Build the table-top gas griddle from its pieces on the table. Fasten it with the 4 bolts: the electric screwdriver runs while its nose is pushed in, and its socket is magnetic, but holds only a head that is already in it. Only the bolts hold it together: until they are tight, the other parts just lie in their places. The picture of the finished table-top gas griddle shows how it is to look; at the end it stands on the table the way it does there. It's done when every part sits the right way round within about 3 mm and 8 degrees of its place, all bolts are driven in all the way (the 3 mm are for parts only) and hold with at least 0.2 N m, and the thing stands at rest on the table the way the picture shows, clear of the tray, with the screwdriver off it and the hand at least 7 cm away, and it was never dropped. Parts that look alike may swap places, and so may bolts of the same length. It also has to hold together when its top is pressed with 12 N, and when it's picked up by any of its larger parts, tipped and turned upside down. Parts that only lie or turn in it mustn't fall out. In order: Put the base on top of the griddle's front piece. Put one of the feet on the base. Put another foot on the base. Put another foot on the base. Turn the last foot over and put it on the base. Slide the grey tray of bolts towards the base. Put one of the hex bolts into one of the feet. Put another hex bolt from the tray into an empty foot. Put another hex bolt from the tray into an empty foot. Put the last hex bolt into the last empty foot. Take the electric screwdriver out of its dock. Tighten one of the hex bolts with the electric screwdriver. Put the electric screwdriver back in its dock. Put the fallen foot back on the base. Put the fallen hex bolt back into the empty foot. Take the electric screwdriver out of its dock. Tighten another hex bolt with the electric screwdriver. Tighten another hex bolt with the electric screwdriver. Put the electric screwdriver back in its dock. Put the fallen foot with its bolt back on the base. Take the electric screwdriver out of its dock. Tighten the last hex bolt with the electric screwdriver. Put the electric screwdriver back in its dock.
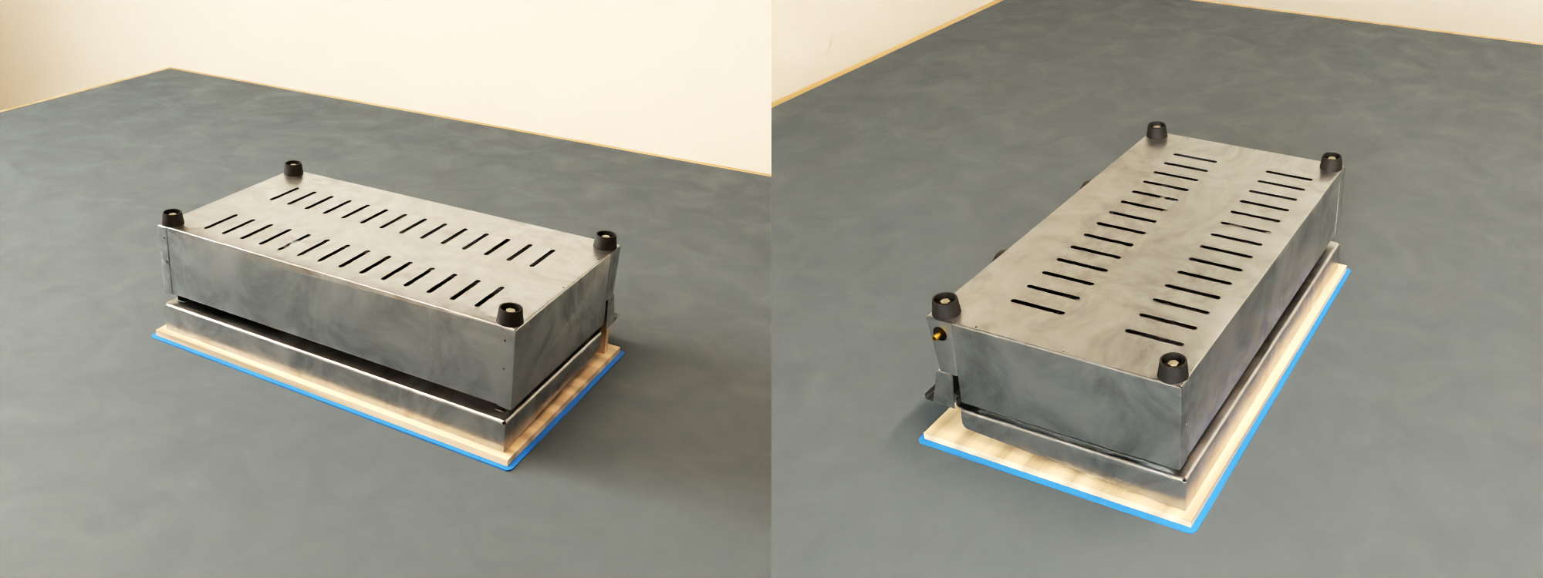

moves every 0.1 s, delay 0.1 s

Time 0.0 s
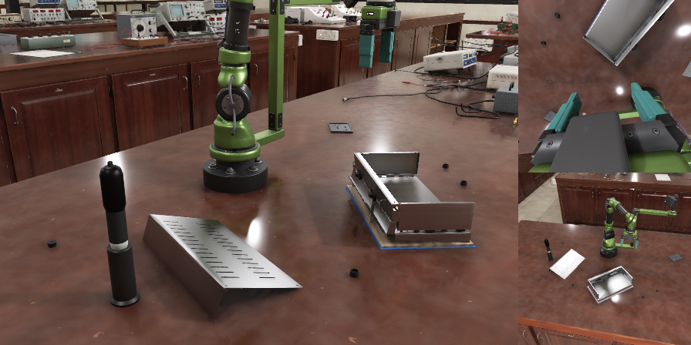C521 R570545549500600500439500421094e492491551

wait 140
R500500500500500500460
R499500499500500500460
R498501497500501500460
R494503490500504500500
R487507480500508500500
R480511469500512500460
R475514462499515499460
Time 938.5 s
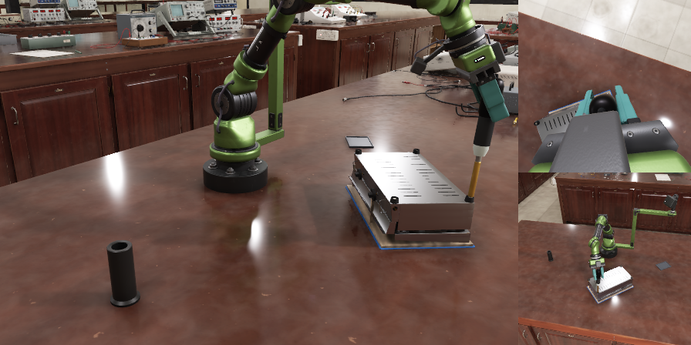C521 R609557469547588490487496401039e519506521

hold
hold
hold
hold
hold
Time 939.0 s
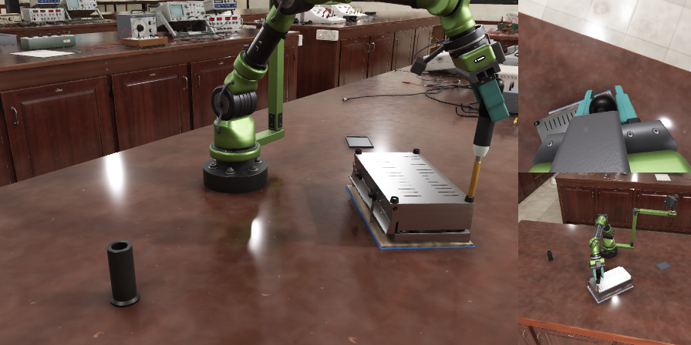C521 R609557469547588490487496401039e519506521

hold
hold
hold
hold
hold
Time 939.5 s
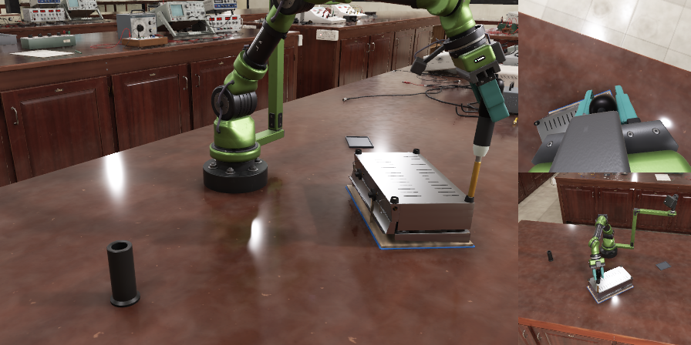C521 R609557469547588490487496401039e519506521

hold
hold
hold
hold
hold
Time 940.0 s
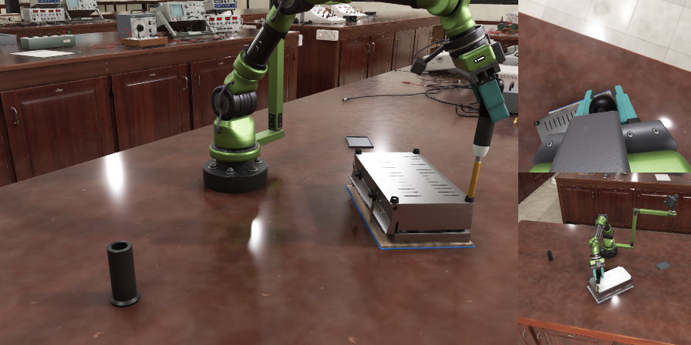C521 R609557469547588490487496401039e519506521

hold
hold
hold
hold
hold
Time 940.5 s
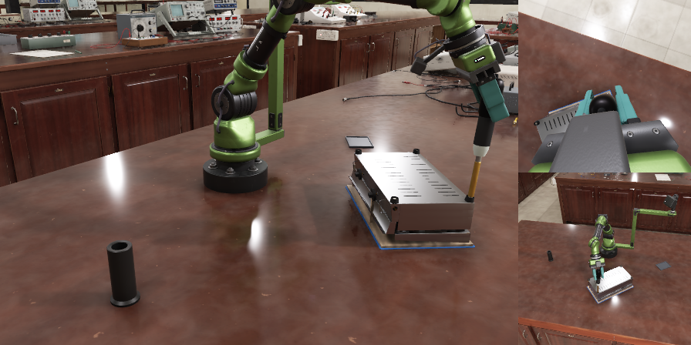C521 R609557469547588490487496401039e519506521

hold
hold
hold
hold
hold
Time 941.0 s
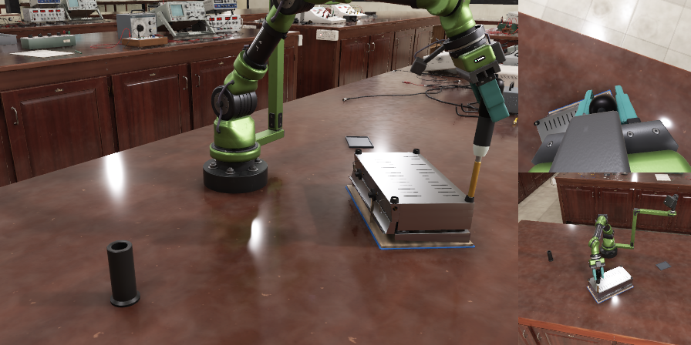C521 R609557469547588490487496401039e519506521

R501501502
hold
R501501502
R501500501501500501500
hold
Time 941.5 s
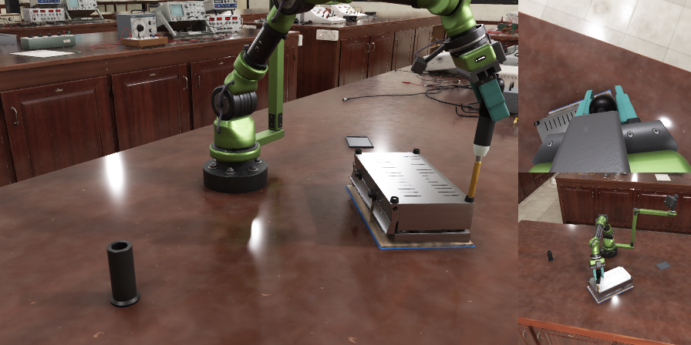C521 R609556469547588490487496401039e520506521

R501499502
hold
R501498502
R501497501
hold
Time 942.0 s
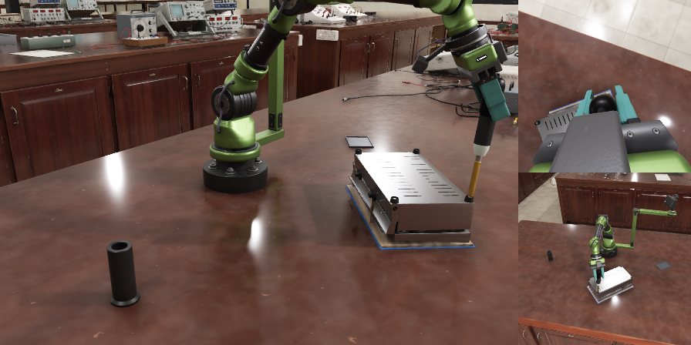C521 R609557469546588491487497401039e520506520

hold
hold
hold
hold
hold
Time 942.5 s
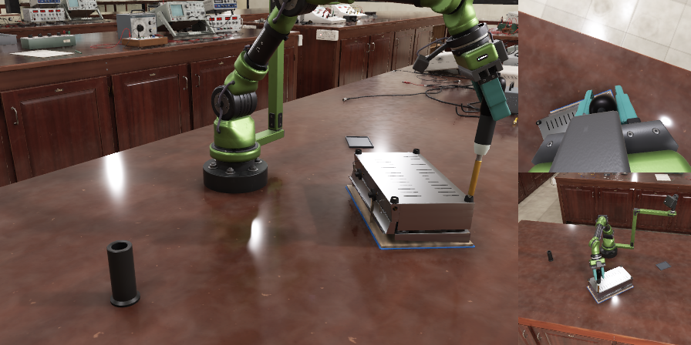C521 R609556469546588491487497401039e520506520

hold
hold
hold
hold
hold
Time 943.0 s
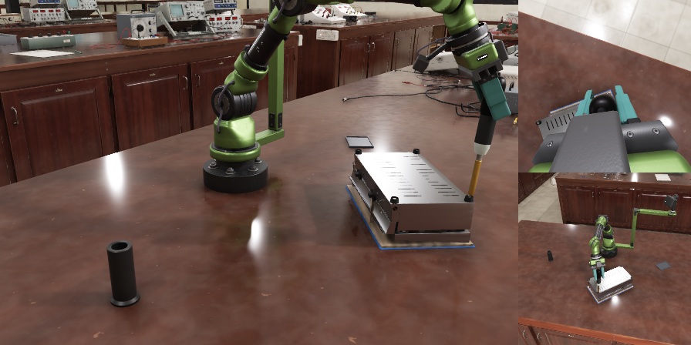C521 R609556469546588491487497401039e520506520

hold
hold
hold
hold
hold
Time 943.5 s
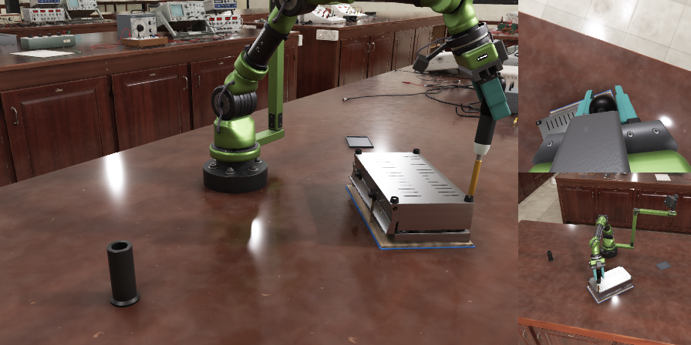C521 R609556469546588491487497401039e520506520

hold
hold
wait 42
R500498500
R499496500
R498494501
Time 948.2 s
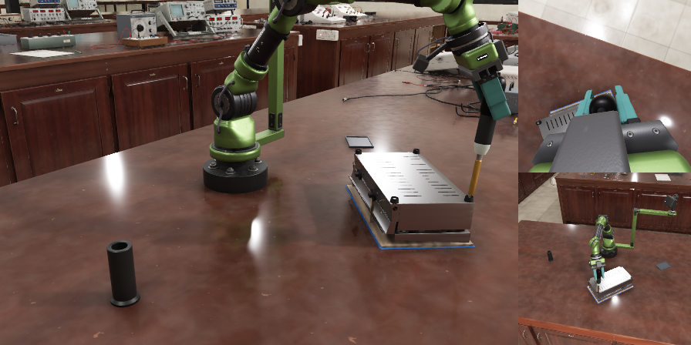C521 R609556469546588491487497401039e520506520

R496492503501500498500
R494491506501500496500
R493493507502500496500
R493495508502500496500
R495497504
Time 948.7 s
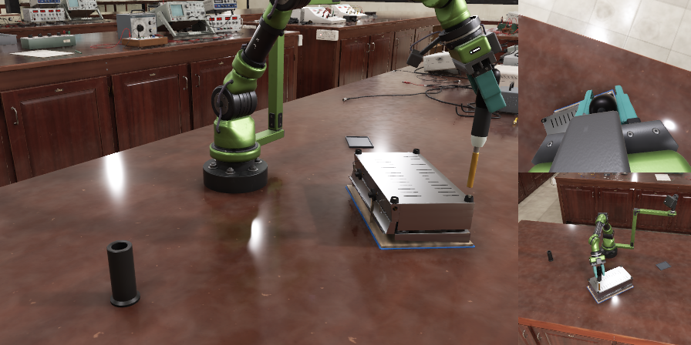C521 R607552472550586493487499401039e515502523

R497498502500500499500
R499498501
hold
hold
hold
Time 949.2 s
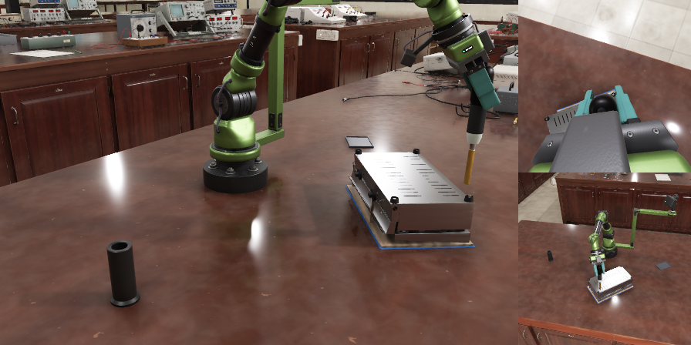C521 R606552473552585493487500401039e514502524

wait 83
R502500501499500501500
R504501501497500502500
R506502501496500503500
R506502500495500504500
R505502501495500504500
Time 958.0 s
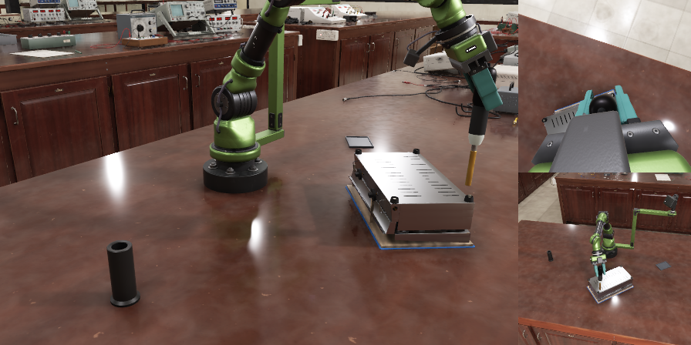C521 R608553473549587489487495401039e517503524

R505502501496500503500
R504502500497500503500
R503502500498500502500
R501501500
R500501500499500501500
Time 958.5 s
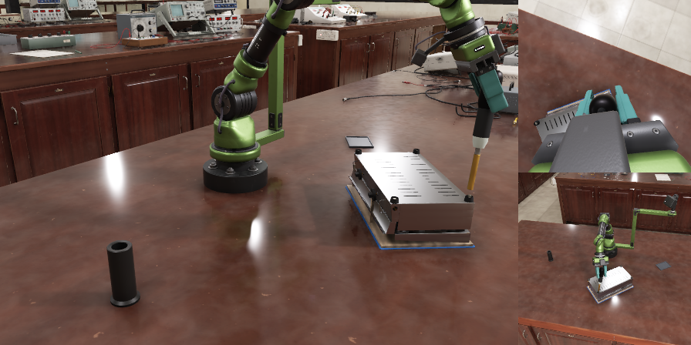C521 R610554473544588484487488401039e519504525

R500502500
R500502500500500500500
R500502500
R500501500
hold
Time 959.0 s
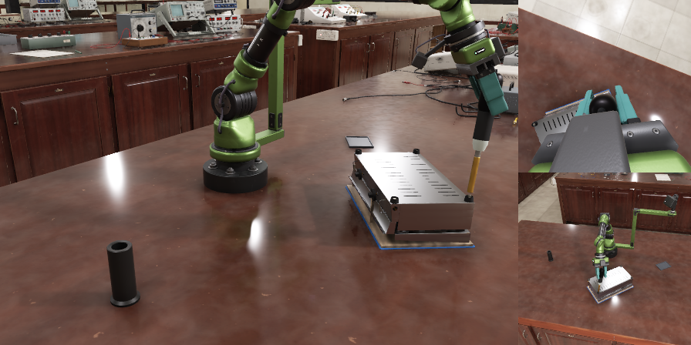C521 R610555473544588484487488402039e519504525

R499500500
hold
hold
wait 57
R501499499
hold
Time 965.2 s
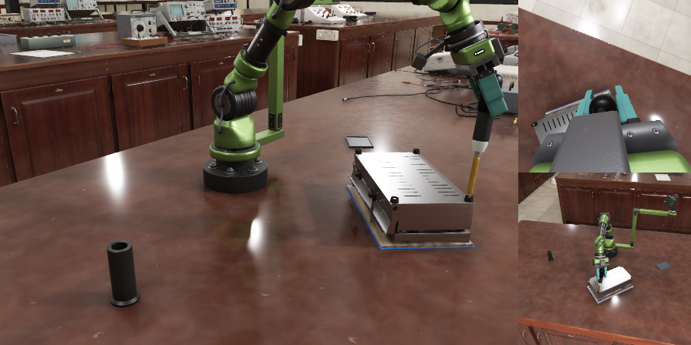C521 R610556473544588484487488402039e519504525

R501500500
hold
hold
R500500500
hold
hold
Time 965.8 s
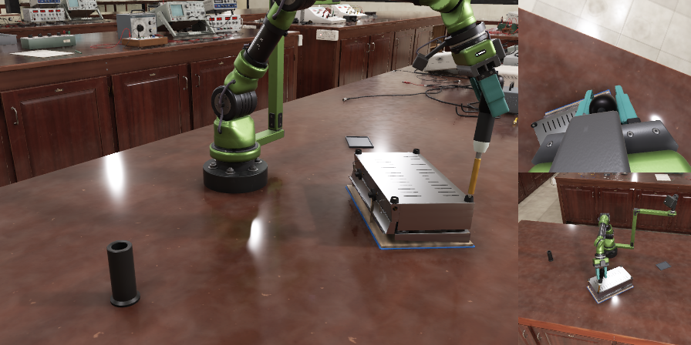C521 R610556473544588484487488402039e520504525

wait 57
R499500500
hold
R500500500
R500500500
R500501500
hold
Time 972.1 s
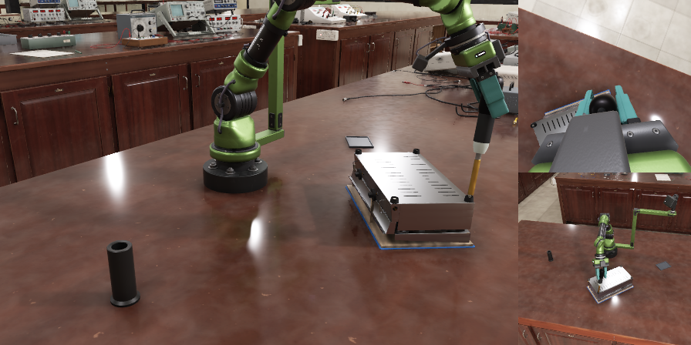C521 R610557473544588484487488402039e520504525

R500501500
hold
hold
R499502500
hold
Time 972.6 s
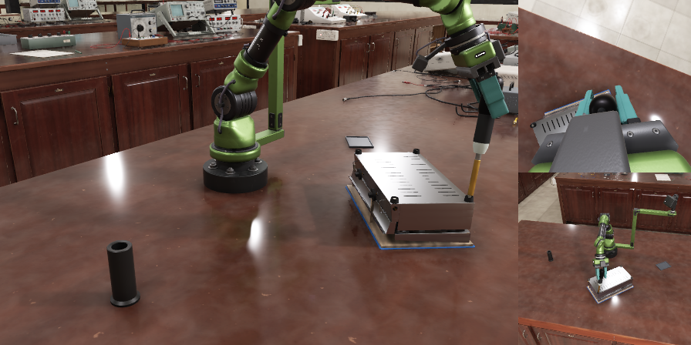C521 R610557473544588483487488402039e520504525

hold
hold
hold
hold
hold
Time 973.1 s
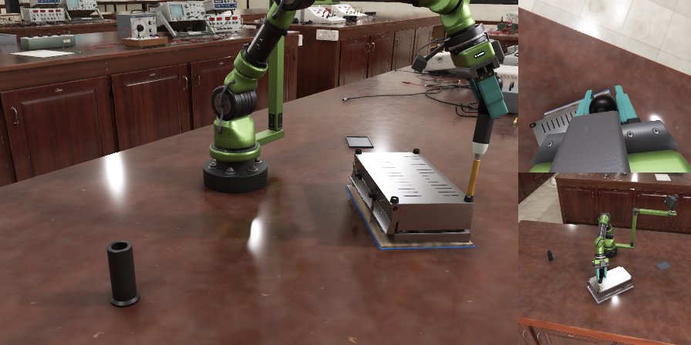C521 R610557473544588483487488402039e520504525

hold
hold
hold
hold
hold
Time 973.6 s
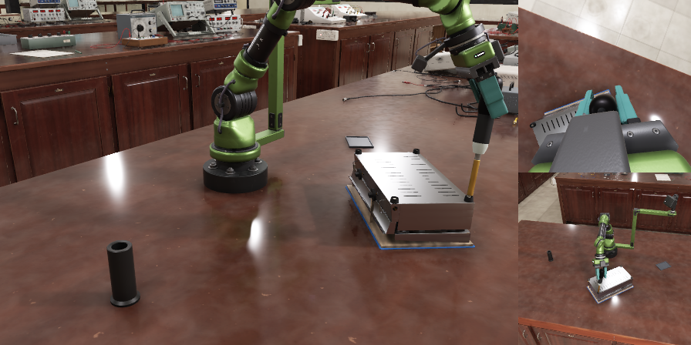C521 R610557473544588483487488402039e520504525

hold
hold
hold
hold
hold
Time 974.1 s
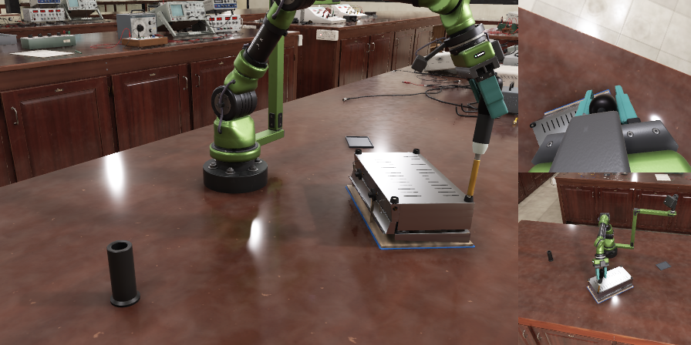C521 R610557473544588483487488402039e520504525

hold
hold
hold
hold
hold
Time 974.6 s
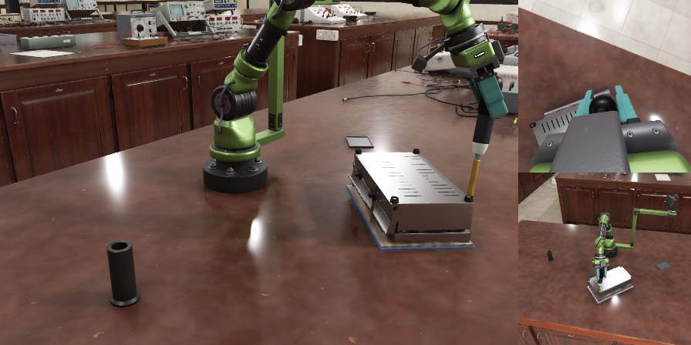C521 R610557473544588483487488402039e520504525

hold
hold
hold
hold
hold
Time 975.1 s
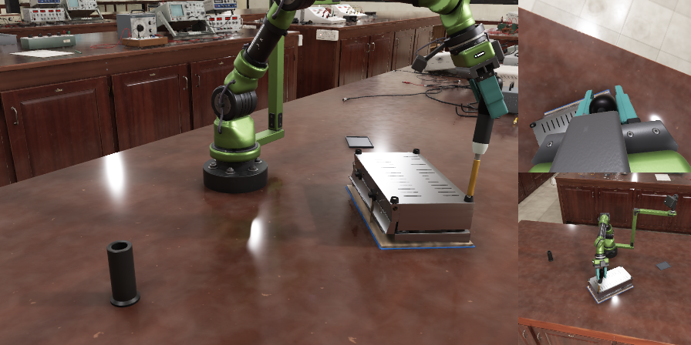C521 R610557473544588483487488402039e520504525

hold
hold
hold
hold
hold
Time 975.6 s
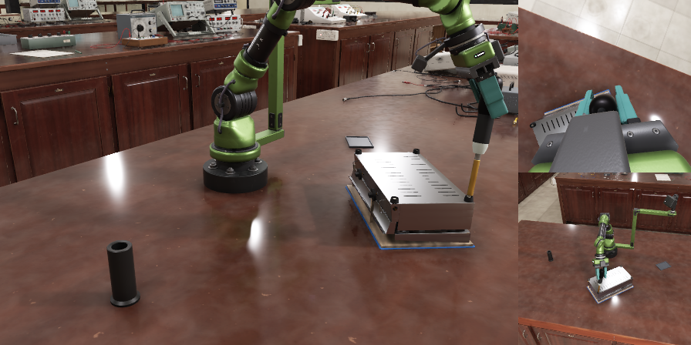C521 R610557473544588483487488402039e520504525

hold
hold
hold
hold
hold
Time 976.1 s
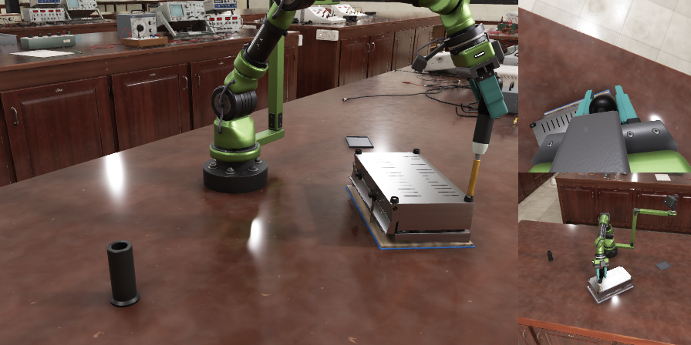C521 R610557473544588483487488402039e520504525

hold
hold
hold
hold
hold
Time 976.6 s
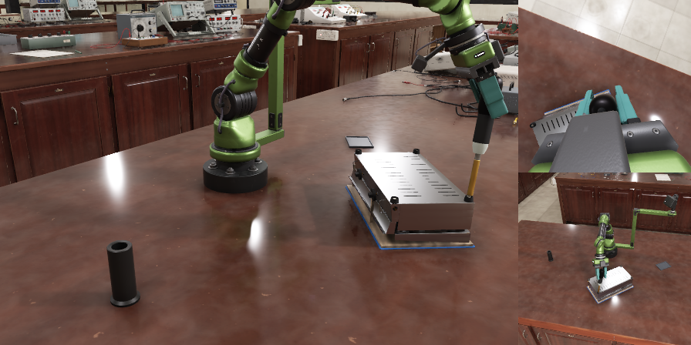C521 R610557473544588483487488402039e520504525

hold
hold
hold
hold
hold
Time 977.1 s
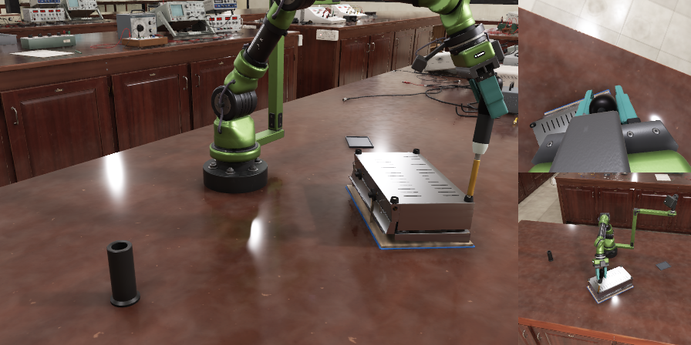C521 R610557473544588483487488402039e520504525

hold
hold
hold
hold
hold
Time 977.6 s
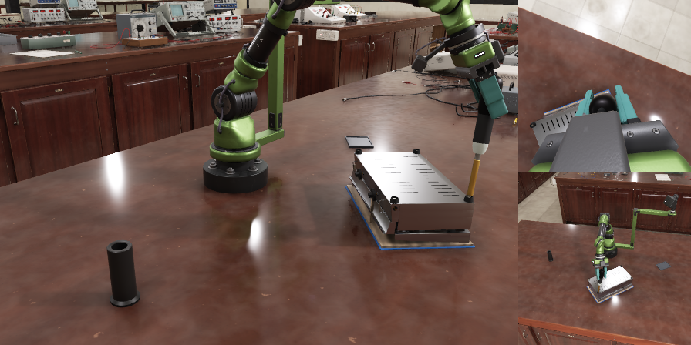C521 R610557473544588483487488402039e520504525

hold
hold
hold
hold
hold
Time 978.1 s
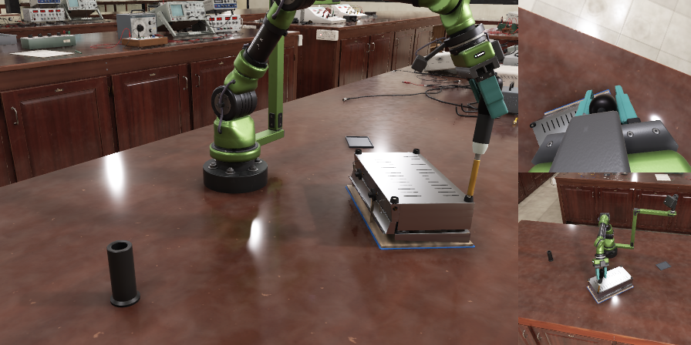C521 R610557473544588483487488402039e520504525

hold
hold
R501502500
R501503500
hold
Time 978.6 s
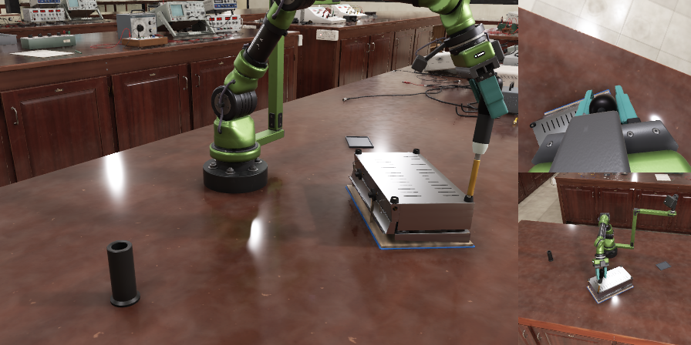C521 R610557473544588483487488402039e520504525

hold
R500503500
hold
hold
hold
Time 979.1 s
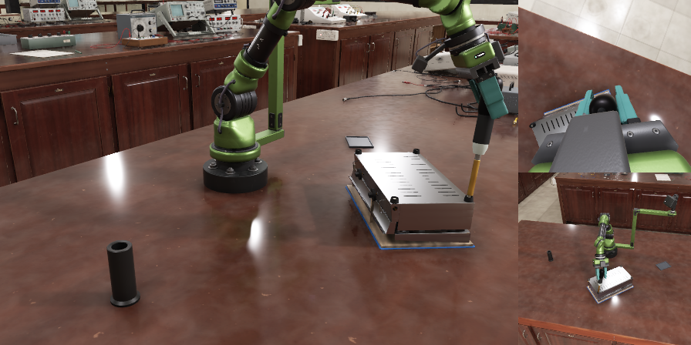C521 R610557473544588483487488402039e520504525

hold
R501502500
R501501500
hold
hold
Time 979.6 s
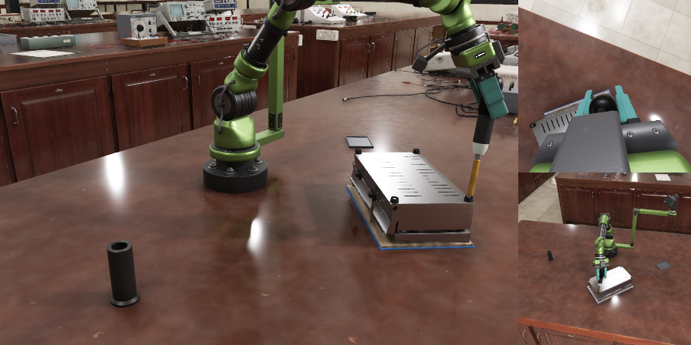C521 R610557473544588483487488402039e520504525

hold
hold
hold
hold
hold
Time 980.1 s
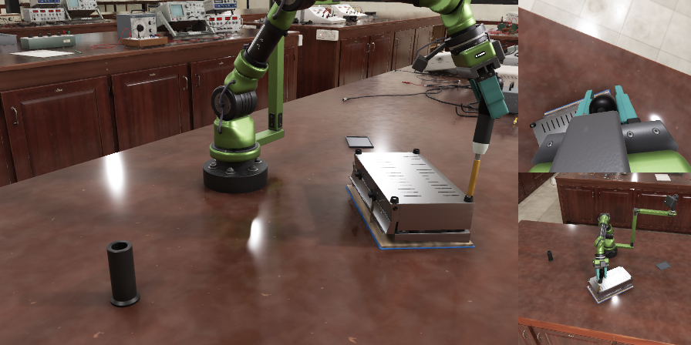C521 R610557473544588483487488402039e520504525

hold
hold
hold
hold
hold
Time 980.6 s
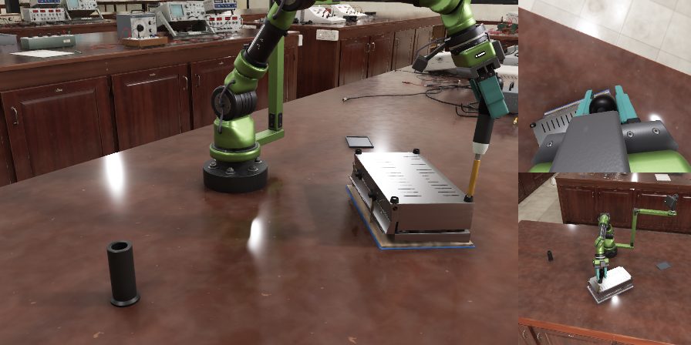C521 R610557473544588483487488402039e520504525

hold
hold
hold
hold
hold
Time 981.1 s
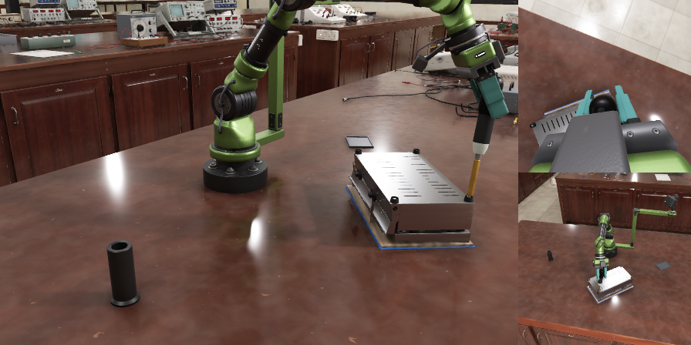C521 R610557473544588483487488402039e520504525

hold
hold
hold
hold
hold
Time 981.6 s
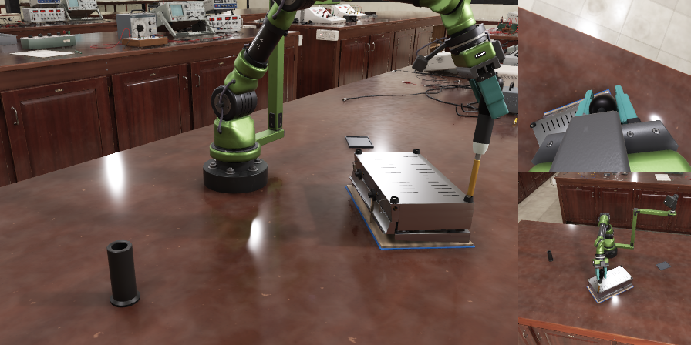C521 R610557473544588483487488402039e520504525

hold
hold
hold
hold
hold
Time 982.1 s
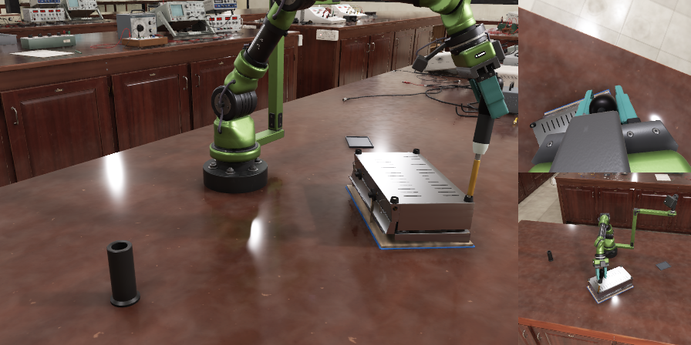C521 R610557473544588483487488402039e520504525

hold
hold
hold
hold
hold
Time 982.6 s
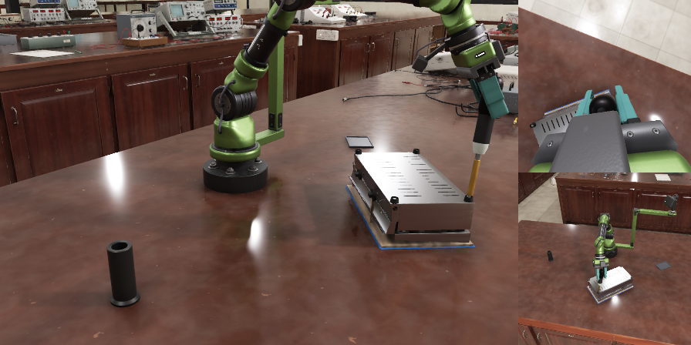C521 R610557473544588483487488402039e520504525

hold
hold
hold
hold
hold
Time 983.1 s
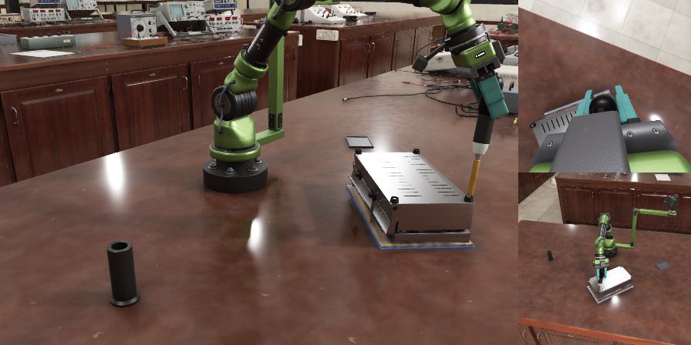C521 R610557473544588483487488402039e520504525

hold
hold
hold
hold
hold
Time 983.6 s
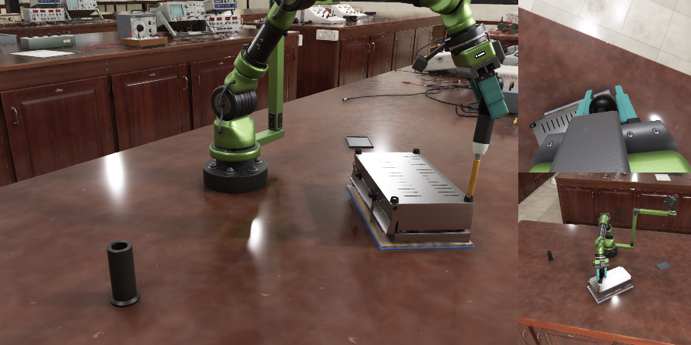C521 R610557473544588483487488402039e520504525

hold
hold
hold
hold
hold
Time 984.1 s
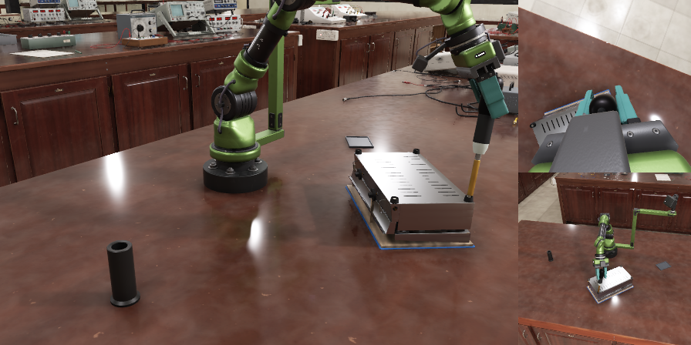C521 R610557473544588483487488402039e520504525

hold
hold
hold
hold
hold
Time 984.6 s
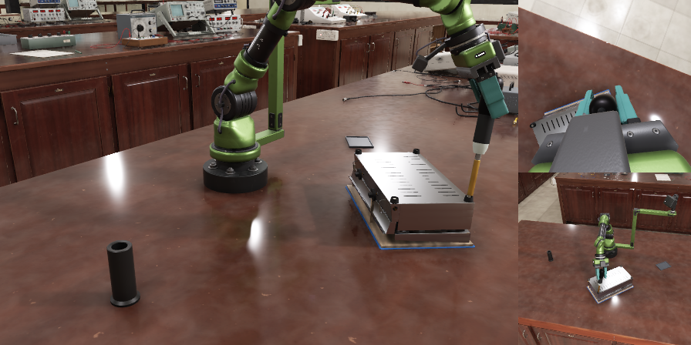C521 R610557473544588483487488402039e520504525

hold
hold
hold
hold
hold
